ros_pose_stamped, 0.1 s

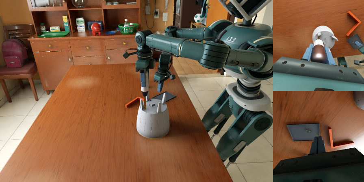R 423 -132 98, 10 -8 -99, 67 75 1, 2. L 537 152 295, -1 0 -100, -38 -93 0, 36. Base. Camera 595 1004 716, -2 -88 -48, -100 3 -3
right_pose: {position: {x: 0.4233, y: -0.1320, z: 0.0981}, orientation: {x: 0.355, y: 0.933, z: -0.020, w: 0.061}}
right_gripper: {position: 0.0017}
left_pose: {position: {x: 0.5370, y: 0.1520, z: 0.2950}, orientation: {x: 0.981, y: -0.192, z: -0.005, w: 0.002}}
left_gripper: {position: 0.0359}
base: {forward: 0.0000, left: 0.0000, turn_left: 0.000}

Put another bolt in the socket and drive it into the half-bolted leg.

right_pose: {position: {x: 0.4267, y: -0.1038, z: 0.1142}, orientation: {x: 0.464, y: 0.886, z: 0.002, w: 0.007}}
right_gripper: {position: 0.0003}
left_pose: {position: {x: 0.5372, y: 0.1520, z: 0.2950}, orientation: {x: 0.981, y: -0.192, z: -0.003, w: 0.001}}
left_gripper: {position: 0.0004}
